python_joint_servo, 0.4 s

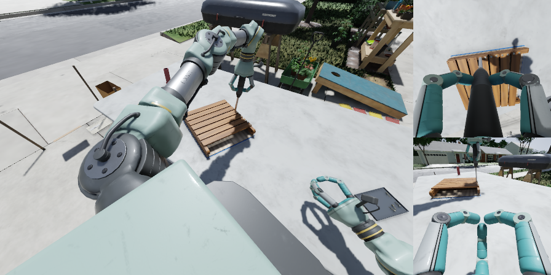R joints 28 39 -44 103 -79 36 -133, 497 -42 868, 34 93 -14, 79 -36 -50, 9, tips 0 -13 133, 11 6 133, -11 6 133. L joints 102 33 -125 32 -93 104 -118, 624 446 953, -2 -1 -100, 18 -98 1, 28, tips 0 21 132, 19 -14 132, -19 -11 132. Torso joints 323. Base. Head 50 50. Camera 69 55 1353, 41 49 -77, 77 -64 0
right.servo_j([0.481, 0.680, -0.767, 1.799, -1.379, 0.628, -2.327])
right.gripper.move(0.009)
right.move_thumb(0.000, -0.013, 0.133)
right.move_index(0.011, 0.006, 0.133)
right.move_middle(-0.011, 0.006, 0.133)
left.servo_j([1.789, 0.583, -2.177, 0.563, -1.621, 1.808, -2.056])
left.gripper.move(0.028)
left.move_thumb(0.000, 0.021, 0.132)
left.move_index(0.019, -0.014, 0.132)
left.move_middle(-0.019, -0.011, 0.132)
torso.move(0.323)
base.move(0.000, 0.000, 0.000)
head.move(0.874, 0.881)

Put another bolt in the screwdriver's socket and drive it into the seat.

right.servo_j([0.486, 0.677, -0.771, 1.794, -1.383, 0.628, -2.322])
right.move_thumb(0.000, -0.012, 0.133)
left.servo_j([1.738, 0.571, -2.170, 0.521, -1.607, 1.797, -2.078])
left.gripper.move(0.013)
left.move_thumb(0.000, 0.005, 0.121)
left.move_index(-0.003, 0.002, 0.114)
left.move_middle(0.004, 0.002, 0.114)
head.move(0.872, 0.881)
